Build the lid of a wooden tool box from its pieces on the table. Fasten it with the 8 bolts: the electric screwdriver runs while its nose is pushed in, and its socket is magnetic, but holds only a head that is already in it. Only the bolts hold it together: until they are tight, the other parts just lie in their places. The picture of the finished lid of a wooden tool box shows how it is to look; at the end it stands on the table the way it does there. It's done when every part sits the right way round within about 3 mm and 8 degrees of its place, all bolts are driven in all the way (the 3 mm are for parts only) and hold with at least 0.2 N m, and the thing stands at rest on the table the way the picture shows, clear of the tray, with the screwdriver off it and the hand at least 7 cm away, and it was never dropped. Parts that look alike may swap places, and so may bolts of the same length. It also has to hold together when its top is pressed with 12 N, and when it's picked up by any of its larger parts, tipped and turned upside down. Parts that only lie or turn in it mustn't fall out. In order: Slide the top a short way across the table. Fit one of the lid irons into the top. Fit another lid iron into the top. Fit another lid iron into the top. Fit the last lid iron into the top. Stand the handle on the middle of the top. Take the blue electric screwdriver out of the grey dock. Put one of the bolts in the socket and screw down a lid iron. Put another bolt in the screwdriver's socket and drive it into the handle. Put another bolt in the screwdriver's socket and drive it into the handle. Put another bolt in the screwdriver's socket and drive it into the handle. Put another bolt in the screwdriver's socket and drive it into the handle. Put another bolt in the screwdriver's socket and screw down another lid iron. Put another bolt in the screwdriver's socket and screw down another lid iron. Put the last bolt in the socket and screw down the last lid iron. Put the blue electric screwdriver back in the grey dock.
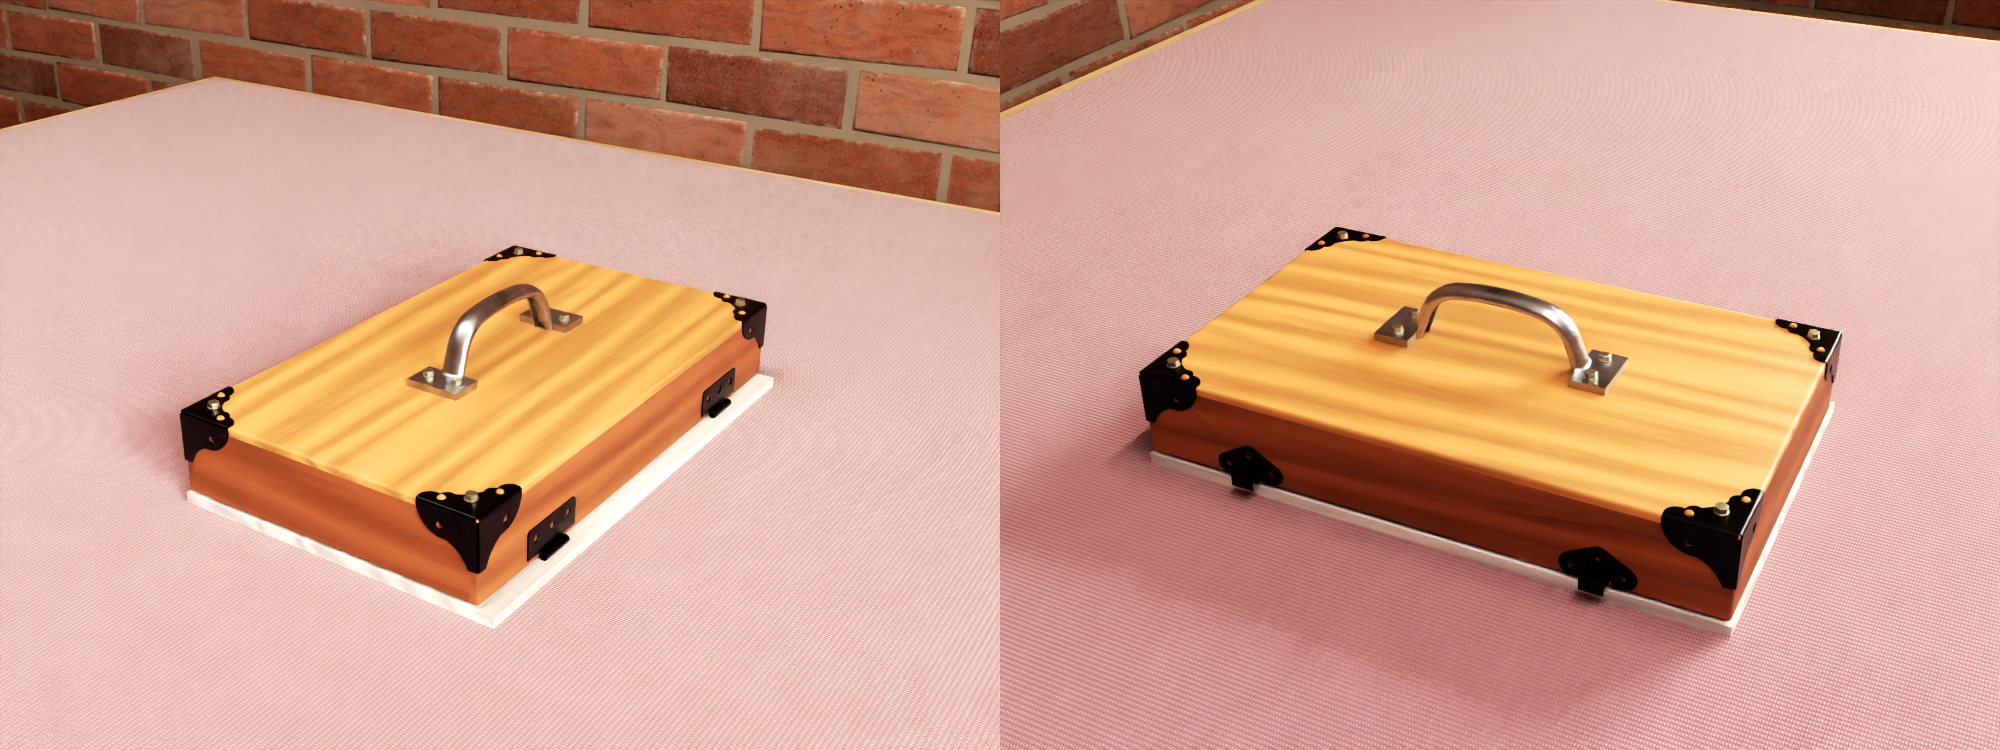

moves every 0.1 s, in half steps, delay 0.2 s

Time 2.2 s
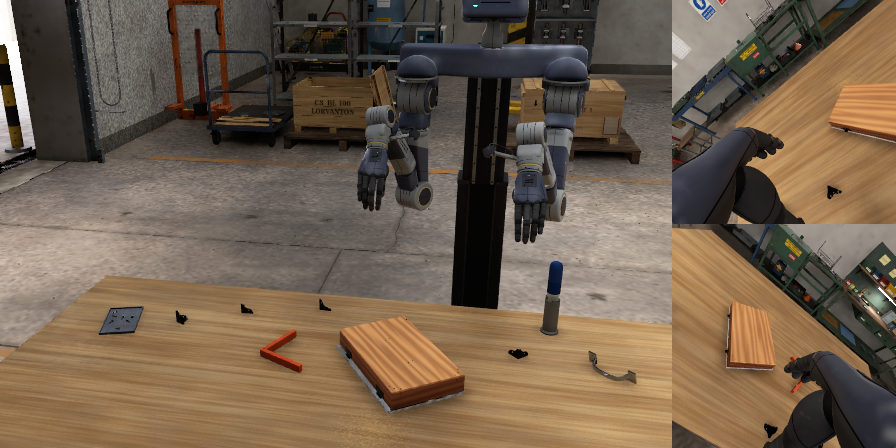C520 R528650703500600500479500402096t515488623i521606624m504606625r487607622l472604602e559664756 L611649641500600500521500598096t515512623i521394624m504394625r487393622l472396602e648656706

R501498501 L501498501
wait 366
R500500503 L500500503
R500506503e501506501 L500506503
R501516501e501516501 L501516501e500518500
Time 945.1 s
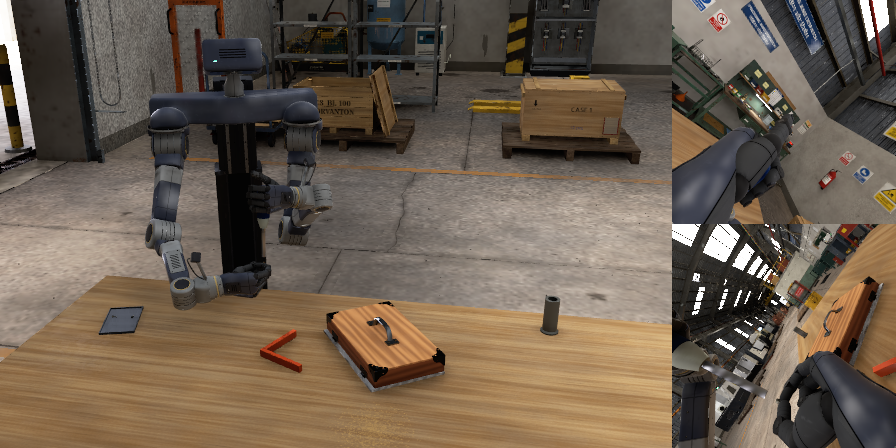C520 R449691684558488581582502442000t517540606i519552608m506545563r490543556l478542551e368685727 L434637689401491509506521598000t564404580i522464572m505465573r489467572l471455576e463698766

hold
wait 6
Ri501495496
hold
hold
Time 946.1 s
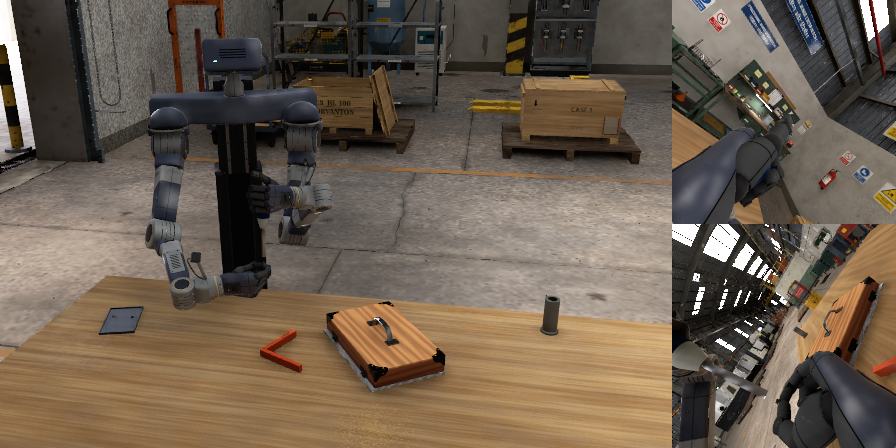C520 R449691684558488581582502442000t517540606i519552608m506545563r490543556l478542551e368685727 L434637689401491509506521598000t564404580i522464572m505465573r489467572l471455576e463698766

hold
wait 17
L499500504499502499500
L498504509498506496500
L496508510497508495500
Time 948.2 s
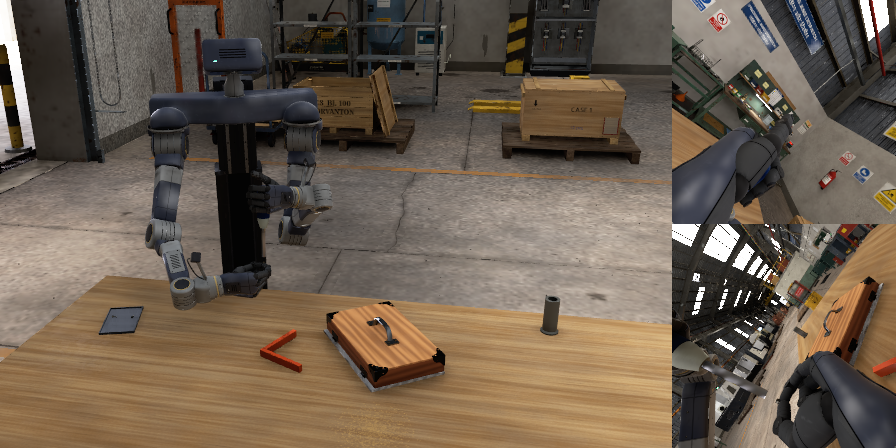C520 R449691684558488581582502442000t517540606i519552608m506545563r490543556l478542551e368685727 L434637689401491509507521597000t564404580i522464572m505465573r489467572l471455576e463698766

L496510510497510495500
L496510507497510495500
L496508507497508495500
L496506507498506496500
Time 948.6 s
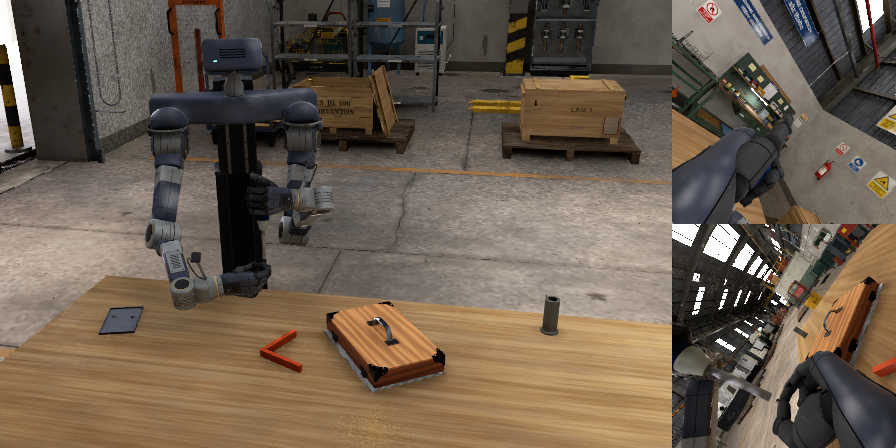C520 R449691684558488581582502442000t517540606i519552608m506545563r490543556l478542551e368685727 L434639690401494516514523596000t564404580i522464572m505465573r489467572l471455576e464697765

hold
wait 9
L499500501
L497502503
L497502503
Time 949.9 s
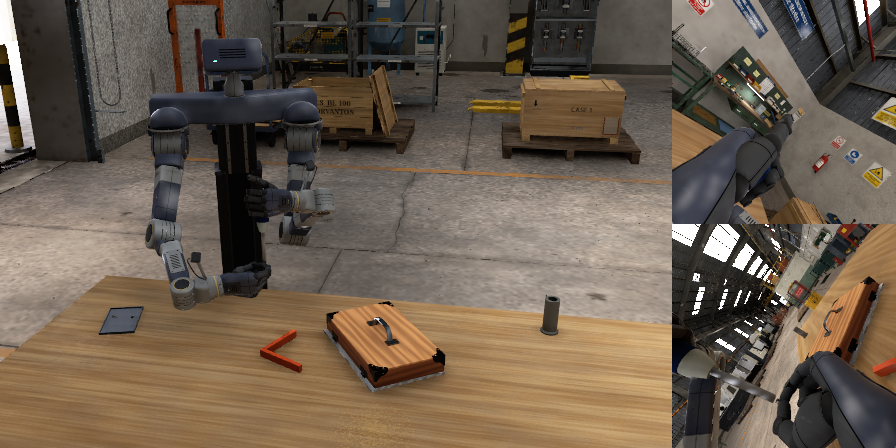C520 R449691684558488581582502442000t517540606i519552608m506545563r490543556l478542551e368685727 L433641691402495519517523596000t564404580i522464572m505465573r489467572l471455576e464697765

L499502501
hold
hold
hold
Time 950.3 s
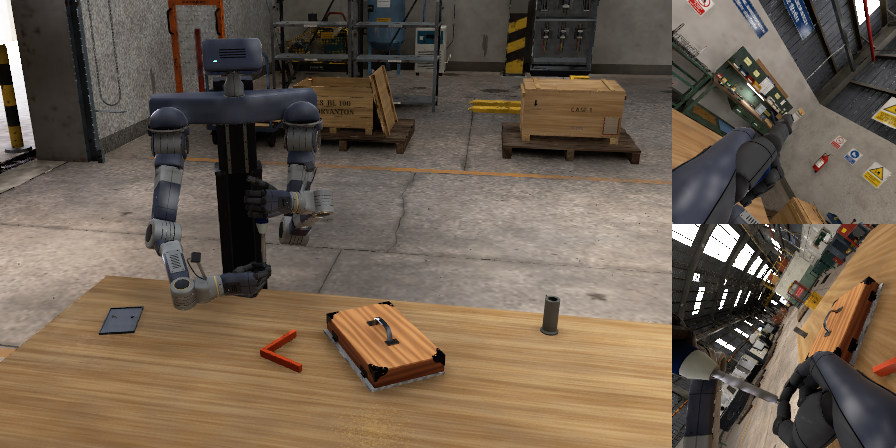C520 R449691684558488581582502442000t518540606i519552608m506545563r490543556l478542551e368685727 L433642691402495519517523596000t564404580i522464572m505465573r489467572l471455576e464697765

hold
hold
hold
L499498504
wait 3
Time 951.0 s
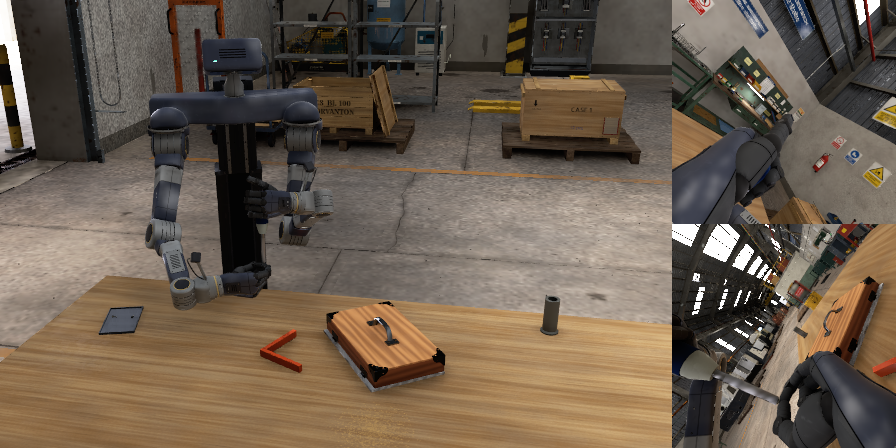C520 R449691684557488581582502442000t518540606i519552608m506545563r490543556l478542551e368685727 L433642691402495519517523596000t564404580i522464572m505465573r489467572l471455576e464697765

L499500501
hold
hold
Rt501503499i501496497 L501496501
Rm500500501r500499501
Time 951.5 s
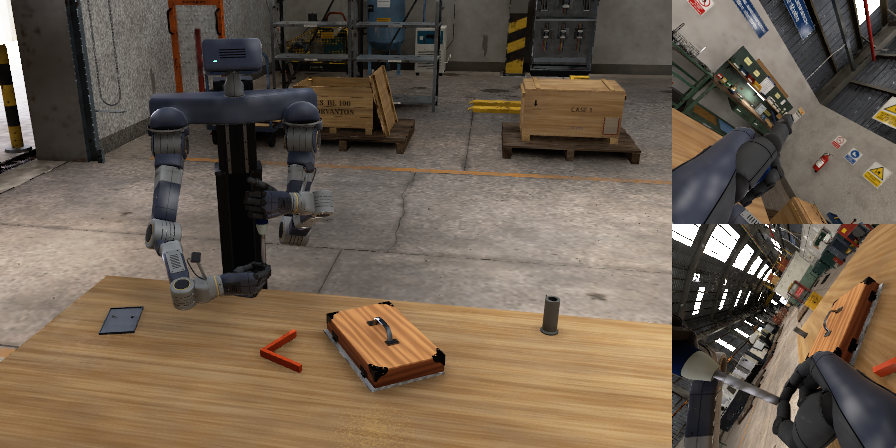C520 R449691684558488581582502442000t518540606i519552608m506545563r490543556l478542551e368685727 L433642691402495519517523596000t564404580i522464572m505465573r489467572l471455576e464697765

Rl500500501 L502498504
Rm500500502
Rr499500501
Rl501499501 L499498501i500499494
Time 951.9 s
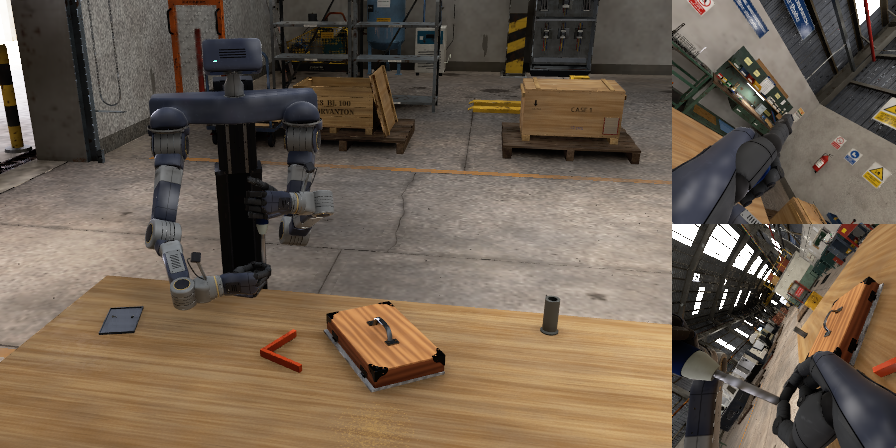C520 R449691684557488581582502442000t518540606i519552608m506544564r490542557l478542552e368685727 L433642691402495519517523596000t564404580i522464572m505465573r489467572l471455576e464697765

hold
hold
hold
hold
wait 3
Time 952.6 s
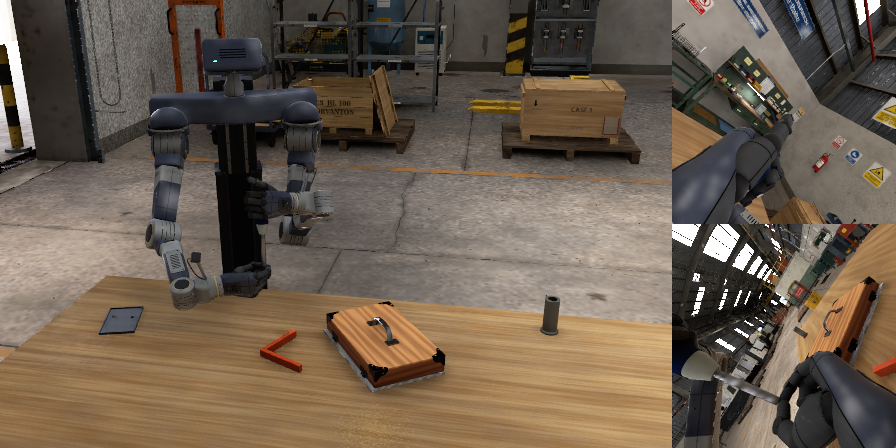C520 R449691684557488581582502442000t518540606i519552608m506544565r490542558l479541553e368685727 L433642691402495519517523596000t564404580i522464572m505465573r489467572l471455576e464697765

hold
L499496504
L499488504
L499480504m500497492
L500478506t499499500
Rt500504498i501495497 L500482506t497498500
Rt500504498m500500499r500500499l500501499 L500488503
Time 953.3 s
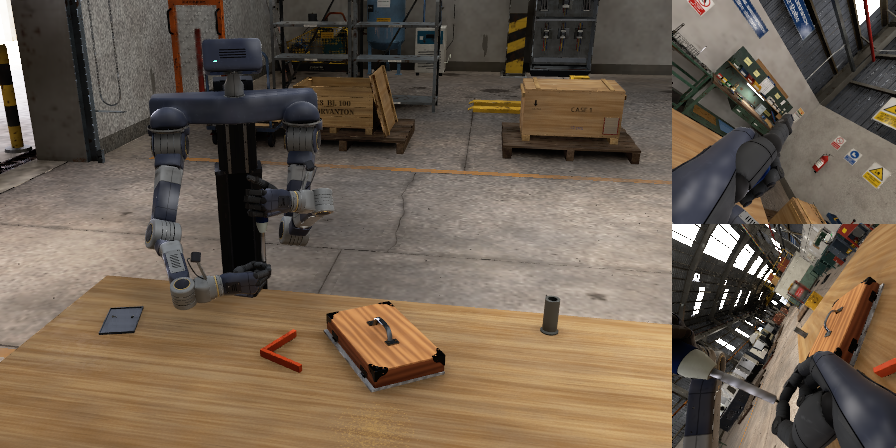C520 R449690684558489581582502442000t518540606i520550607m506544565r490542558l479541553e368685727 L433639691402495519517523596000t564404580i522464572m505465573r489467572l471455576e464697764

Rr500501499 Lt498499500
Rm500500498r500501498l500501499 Lt502501500
Rl500500499
Rl500500499
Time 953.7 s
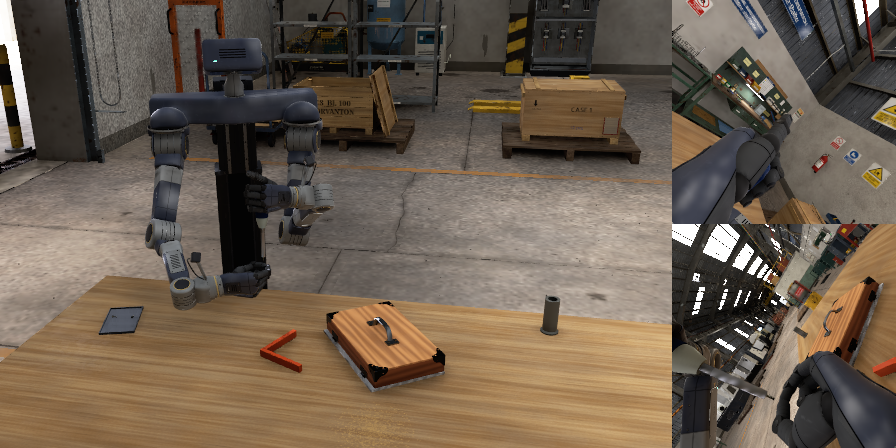C520 R449691684558488581582502442000t518540606i520550607m506544563r490543556l478542552e368685727 L433638691402495519517523596000t564404580i522464572m505465573r489467572l471455576e464696763

Rm500501499
hold
hold
hold
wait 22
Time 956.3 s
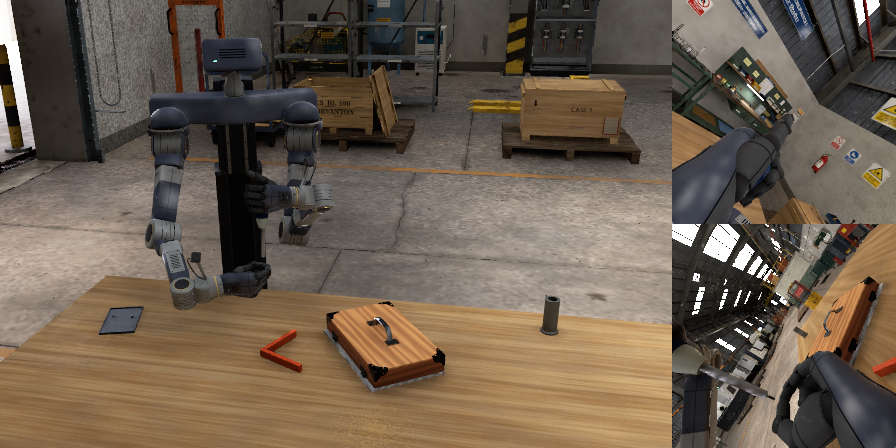C520 R449691684558488581582502442000t518540606i520550607m506545562r490543556l478542551e368685727 L433638691402495519517523596000t564404580i522464572m505465573r489467572l471455576e464696763

hold
hold
hold
hold
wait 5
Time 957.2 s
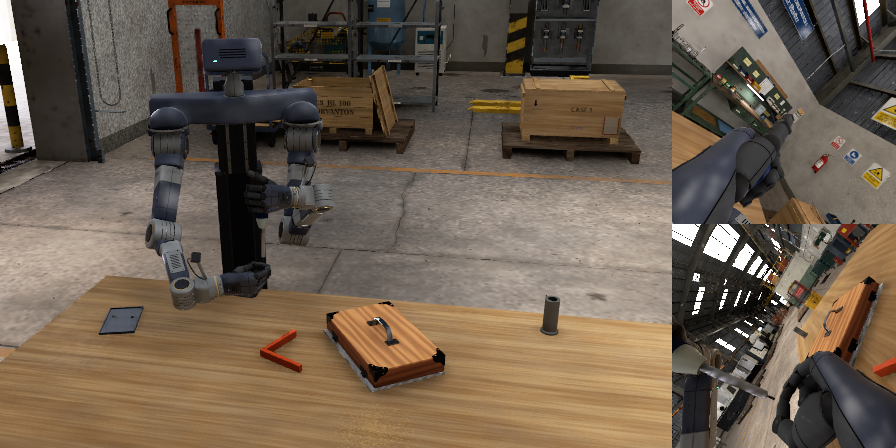C520 R449691684558488581582502442000t518540606i520550607m506545562r490543556l478542551e368685727 L433638691402495519517523596000t564404580i522464572m505465573r489467572l471455576e464696763

hold
hold
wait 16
R503502503 L503488503
R506504503499498504500 L509476502
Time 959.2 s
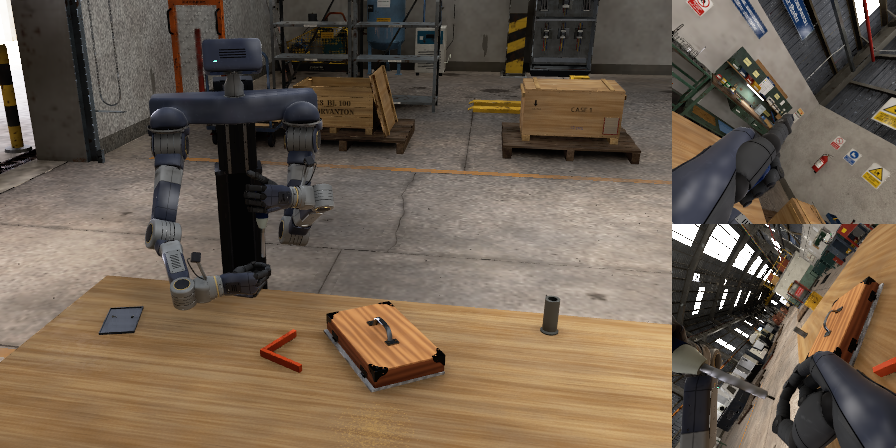C520 R449691684558488581582502442000t518540606i520550607m506545562r490543556l478542551e368685727 L433638691402495519517523596000t564404580i522464572m505465573r489467572l471455576e464696763

R509506505499498507500 L530482497500498497500
R509506505499498507500 L555500493501494499500
R512508505499498507500 L576514490503490500500e513496488
R513508504499496507500 L587520487501490499500
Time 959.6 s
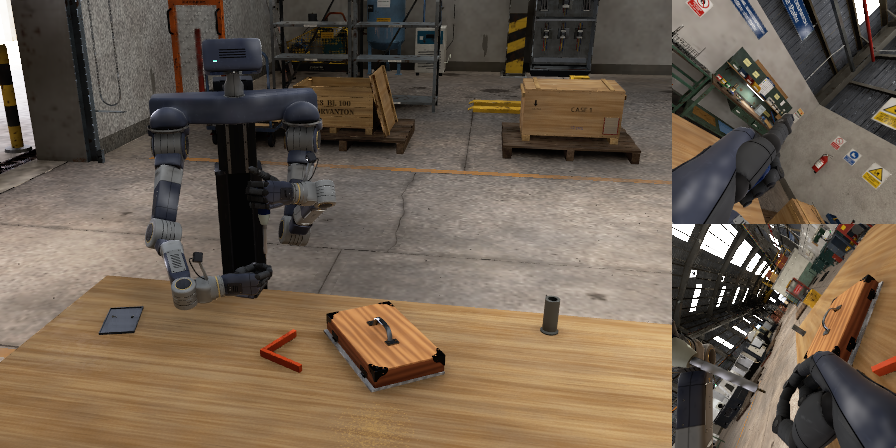C520 R450692684557491582582504443000t518540606i520550607m506545562r490543556l478542551e369684727 L437635690402496517516522596000t564404580i522464572m505465573r489467572l471455576e466695760

R513508504499496510500 L593522486501490499500
R514510505499498510500 L596522486503488500500
R516512506499498510500 L596522486503488500500
R514510505498496511500 L594522485501490499500
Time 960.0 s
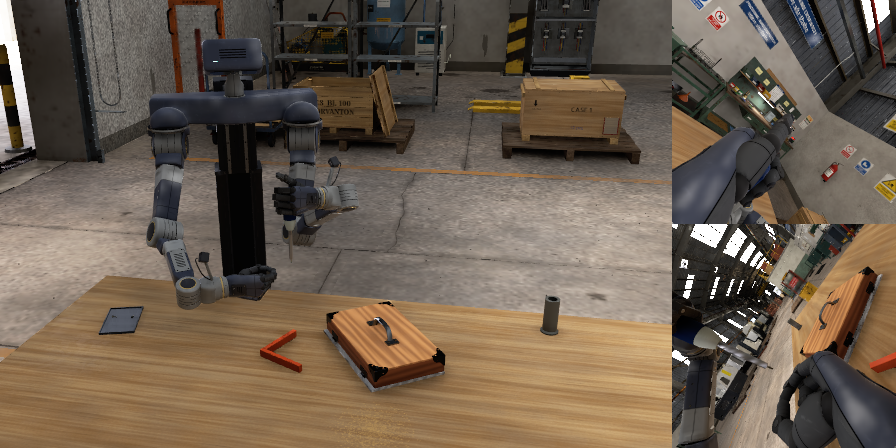C520 R453694684555495583583509445000t518540606i520550607m506545562r490543556l478542551e370683725 L457640687401495509508520598000t564404580i522464572m505465573r489467572l471455576e470694757

R514508505496496510500 L593522483501490499500
R513508504498498509500 L594522485504488498500
R513510506498498509500 L593522486504488498500
R513510506498496509500 L593522486501490499500i500499494
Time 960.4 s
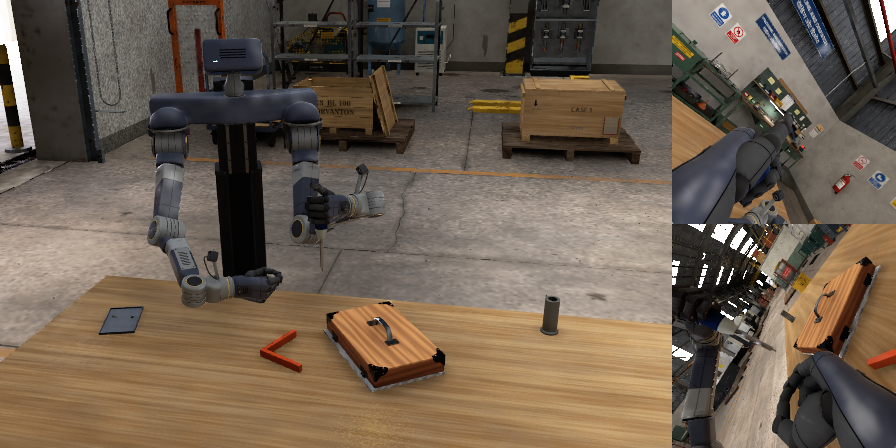C520 R456697685554500584584515447000t518540606i520550607m506545562r490543556l478542551e372681723 L478645683400494501500518598000t564404580i522464572m505466573r489467572l471455576e478691753

R513508504498496509500 L593522486503490500500
R511506502499498507500 L593522486504488498500
R509506505499498507500 L590520486504488498500r500498493
R507506504499498507500 L583520488503490500500
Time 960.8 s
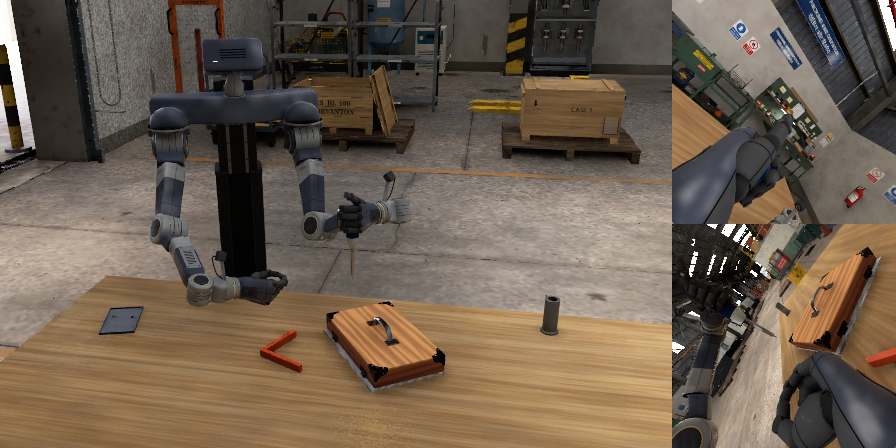C520 R459700685551504586584519449000t518540606i520550607m506545562r490543556l478542551e375679721 L499651679401493492491515598000t564404580i522464572m505466573r489467572l471455576e489686749

R507504504499498507500 L565524491501492499500
R507504504 L544530493501492499500
R504504504499500504500 L524534497
R502504504499500504500 L507540501
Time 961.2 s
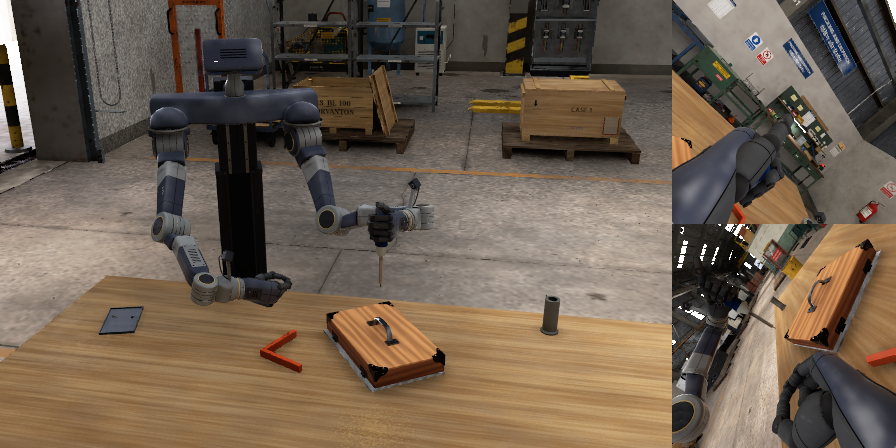C520 R462701686550507586583524450000t518540606i520550607m506545562r490543556l478542551e377677720 L516657676401493486485514598000t564404580i522464572m505466573r489467571l471455576e498681748

R500502503499498504500 L497536503
R503502503 L497528503
R502500504499500501500 L497514503i500499494
hold
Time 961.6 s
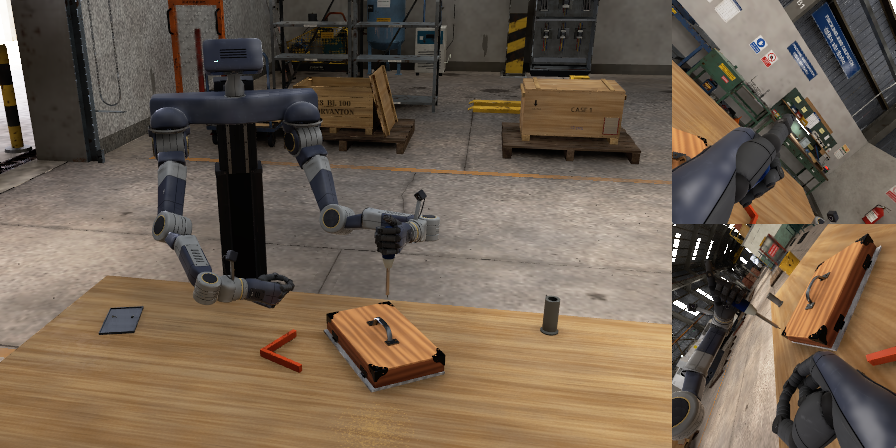C520 R463703686549509587583526451000t518540606i520550607m506545562r490543556l478542551e378676720 L518665675402493484483513598000t564404580i522464572m505466573r489467571l471455576e499682749

R497498503 L496496502l500501498
hold
Lm500497492
hold
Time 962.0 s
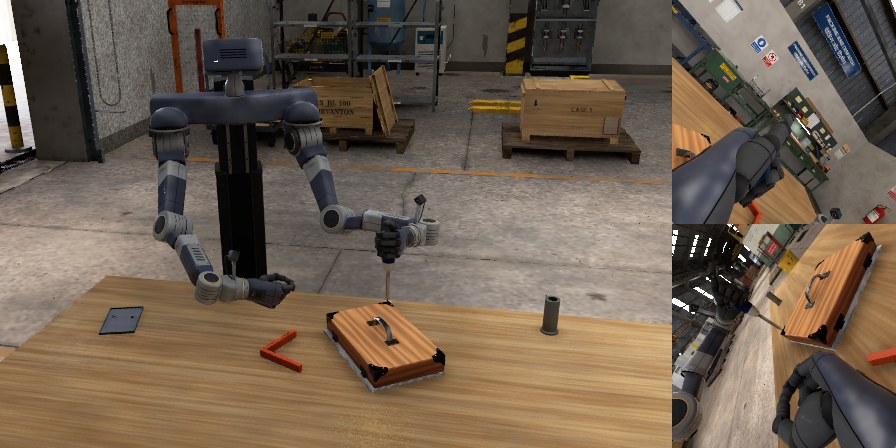C520 R463703686549510587583526450000t518540606i520550607m506545562r490543556l478542551e378676720 L518667675402493484483513598000t564404580i522465572m505466572r489467571l471455576e499682749

hold
hold
hold
hold
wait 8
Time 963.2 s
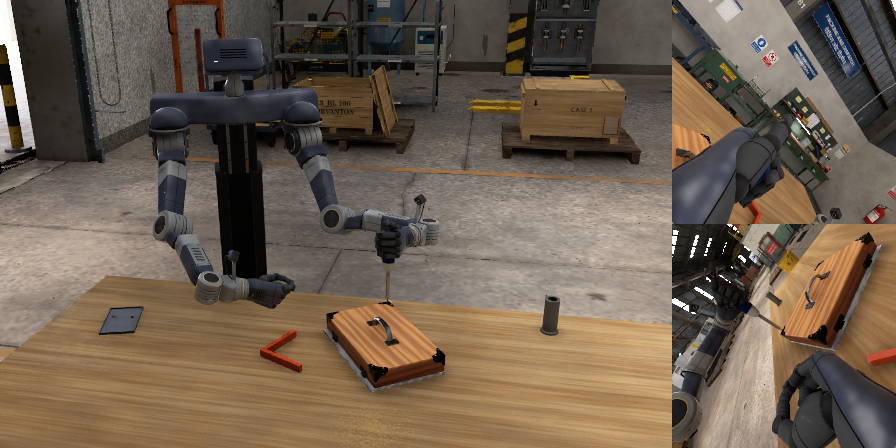C520 R463703686549510587583526450000t518540606i520550607m506545562r490543556l478542551e378676720 L518667675402493484483513598000t564404580i522465571m505466572r489467571l471455576e499682749

hold
hold
hold
hold
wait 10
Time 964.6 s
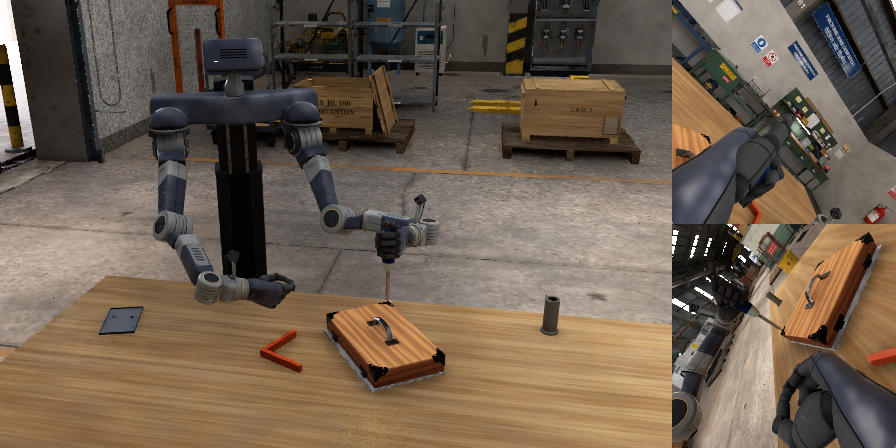C520 R463703686549510587583526450000t518540606i520550607m506545562r490543556l478542551e378676720 L518667675402493484483513598000t564404580i522465571m505466572r489467571l471455576e499682749

hold
hold
hold
hold
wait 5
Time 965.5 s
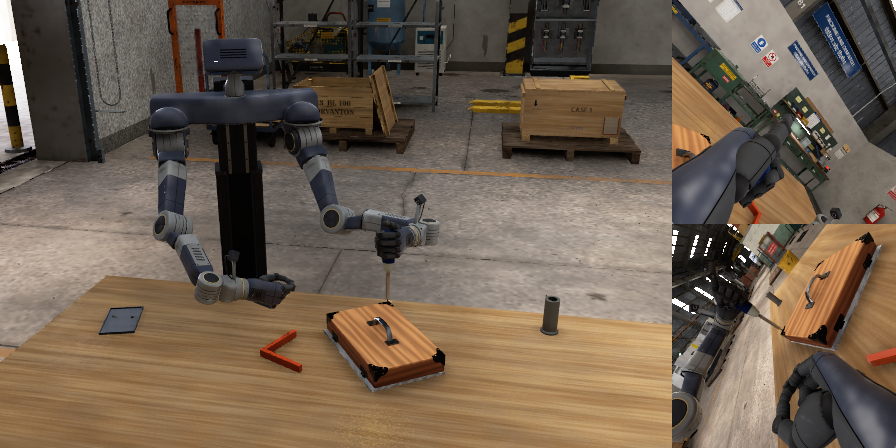C520 R463703686549510587583526450000t518540606i520550607m506545562r490543556l478542551e378676720 L518667675402493484483513598000t564404580i522465571m505466572r489467571l471455576e499682749

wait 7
L497498503
L496500504
L496502504
hold
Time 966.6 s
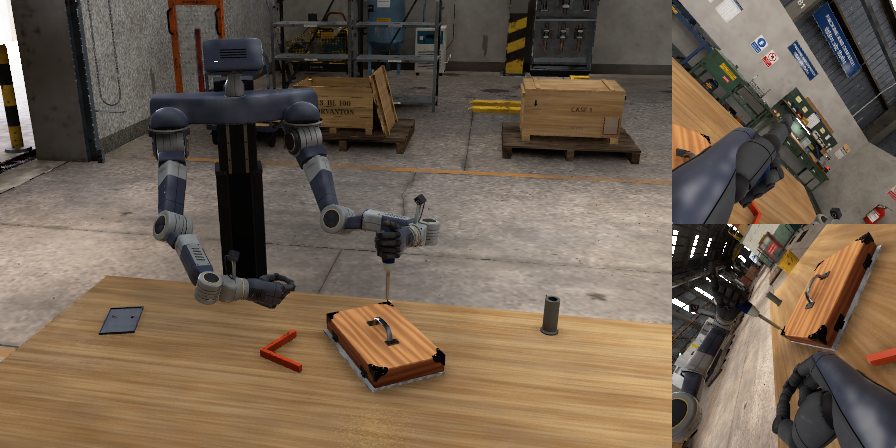C520 R463703686549510587583526450000t518540606i520550607m506545562r490543556l478542551e378676720 L518667675402493484483513598000t564404580i522465571m505466572r489467571l471455576e499682749

L496500502
L497502503
L497502503
L497502503
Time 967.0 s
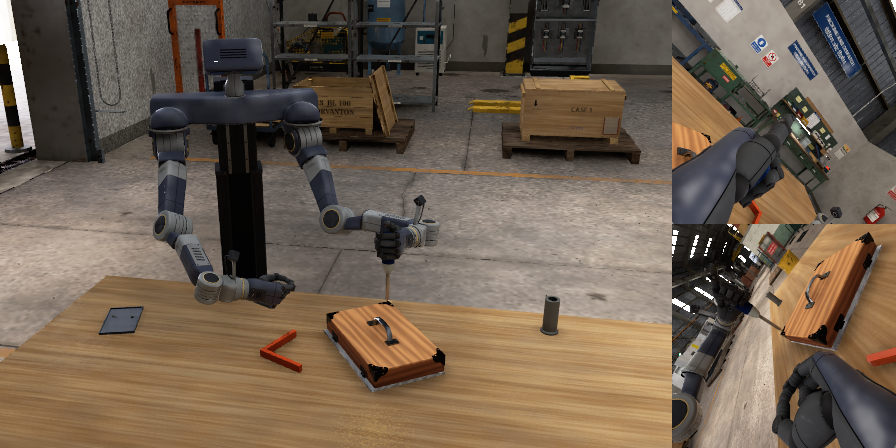C520 R463703686549510587583526450000t518540606i520550607m506545562r490543556l478542551e378676720 L518668675402493484483513598000t564404580i522465571m505466572r489467571l471455576e499682750

Li500498494
L497500500
hold
hold
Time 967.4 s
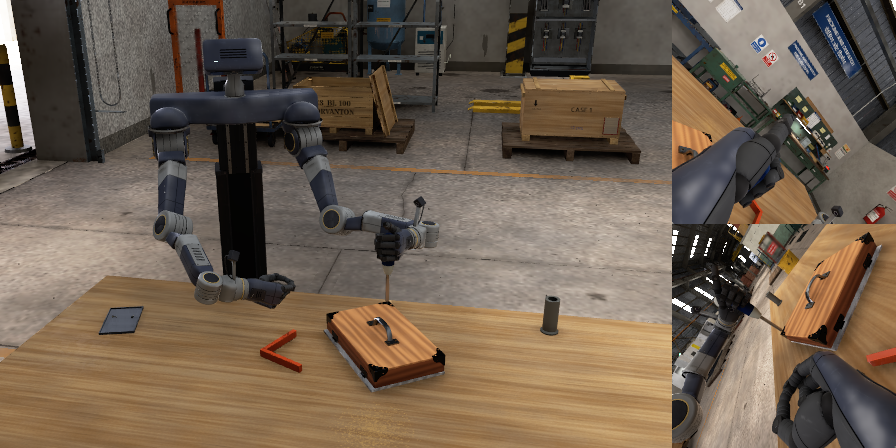C520 R463703686549510587583526450000t518540606i520550607m506545562r490543556l478542551e378676720 L518669676402493484483513598000t564404580i522465571m505466572r489467571l471455576e499682750

L497496503
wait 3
L497498503
L497502503
L497504503
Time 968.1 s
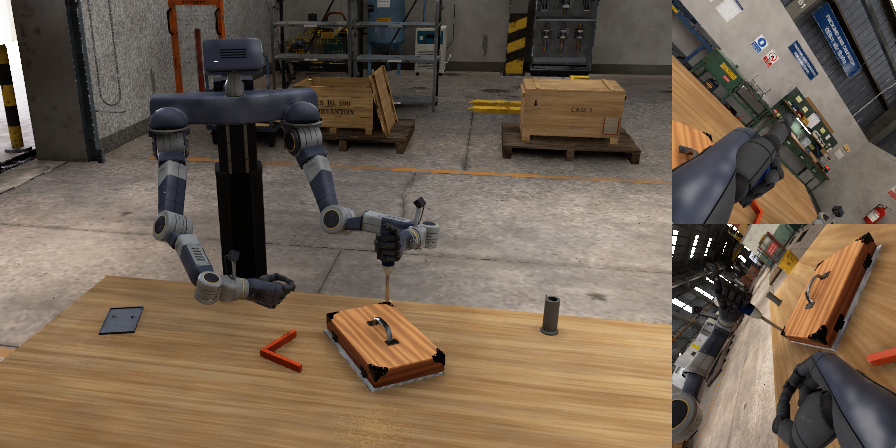C520 R463703686549510587583526450000t518540606i520550607m506545562r490543556l478542551e378676720 L518669675402493484483513598000t564404580i522465571m505466572r489468571l471455576e499682750

L496502502
L497504500
L499506501501500499500
hold
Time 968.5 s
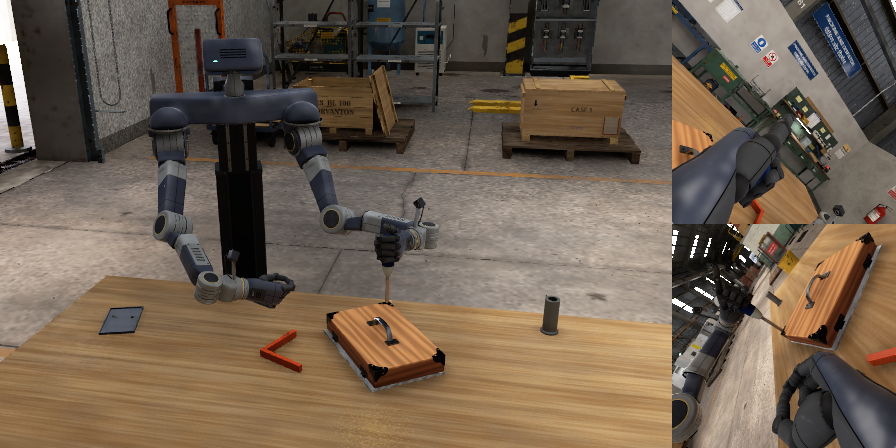C520 R463703686549510587583526450000t518540606i520550607m506545562r490543556l478542551e378676720 L518670676402493484483514598000t564404580i522465571m505466572r489468571l471455576e499682750

L499504501
L499506501
hold
hold
L499506501
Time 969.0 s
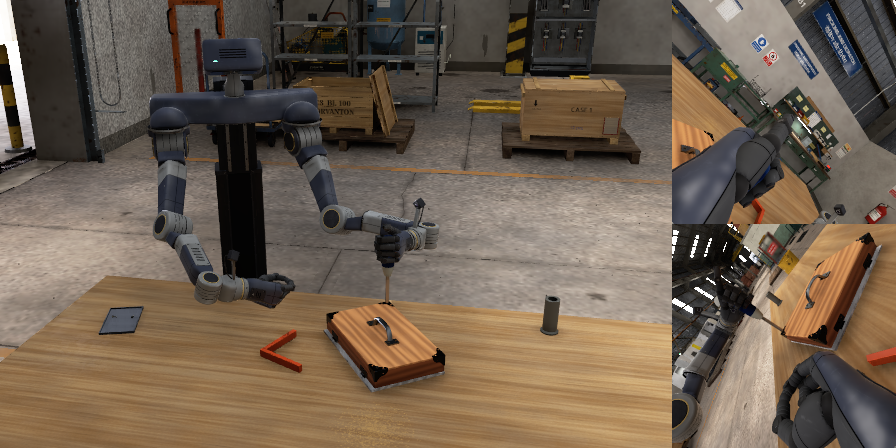C520 R463703686549510587583526450000t518540606i520550607m506545562r490543556l478542551e378676720 L518670676401494484483513598000t564404580i522465571m505466572r489468571l471455576e499682750

hold
L499508501
hold
hold
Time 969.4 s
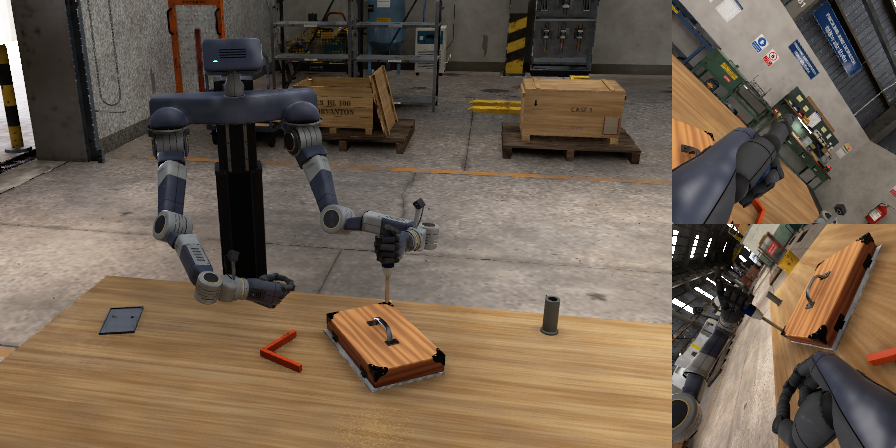C520 R463703686549510587583526450000t518540606i520550607m506545562r490543556l478542551e378676720 L518670676401494484483513598000t564404580i522465571m505466572r489468571l471455576e499682750

hold
L499508501
hold
hold
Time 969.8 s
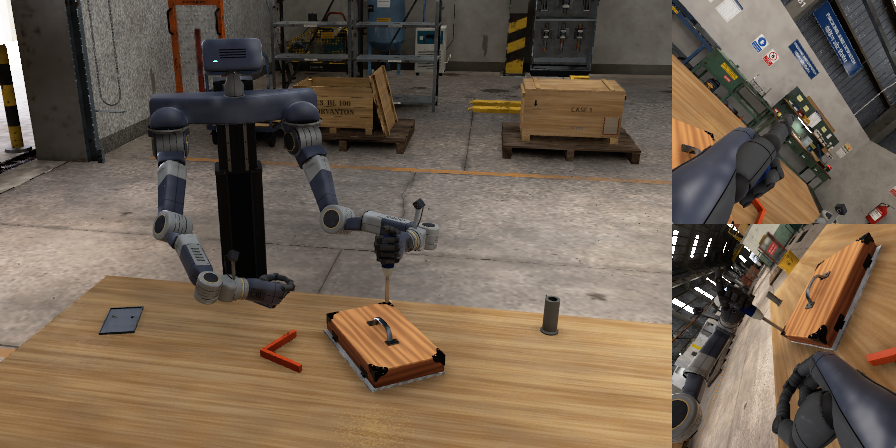C520 R463703686549510587583526450000t518540606i520550607m506545562r490543556l478542551e378676720 L518671675401494484483513598000t564404580i522465571m505466572r489468571l471455576e499682750

hold
hold
hold
hold
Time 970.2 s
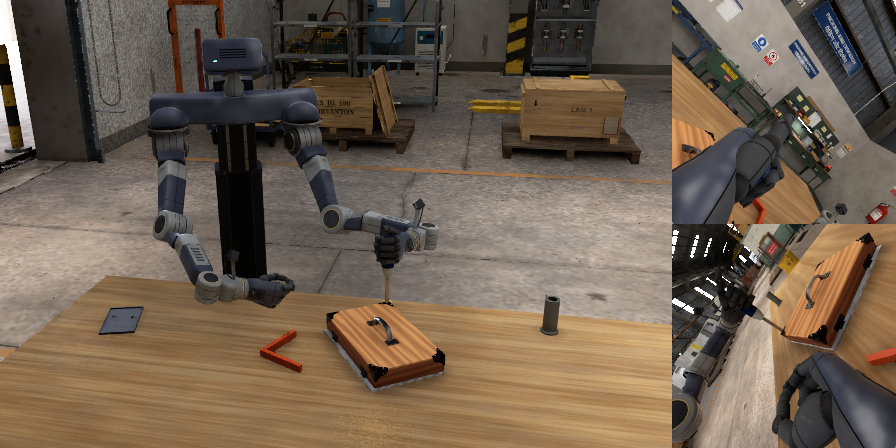C520 R463703686549510587583526450000t518540606i520550607m506545562r490543556l478542551e378676720 L518671675401494484483513598000t564404580i522465571m505466572r489468571l471455576e499682750

L500506503
L500508503
hold
hold
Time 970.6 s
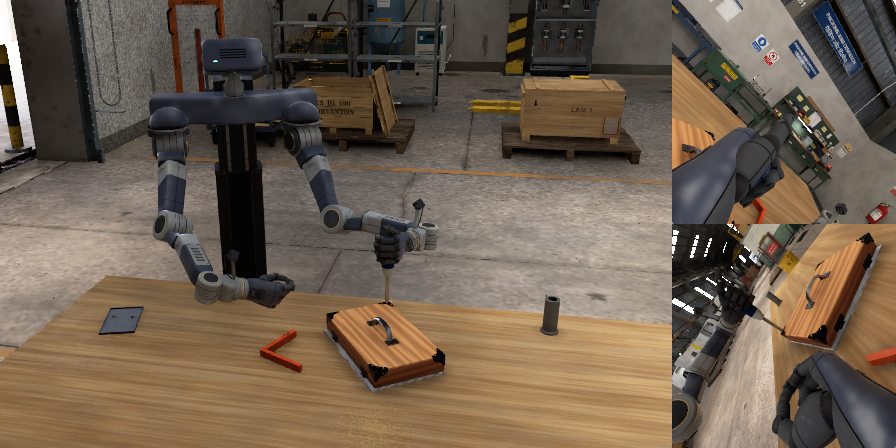C520 R463703686549510587583526450000t518540606i520550607m506545562r490543556l478542551e378676720 L518671676401494484483513598000t564404580i522465571m505466572r489468571l471455576e499682750

hold
hold
hold
hold
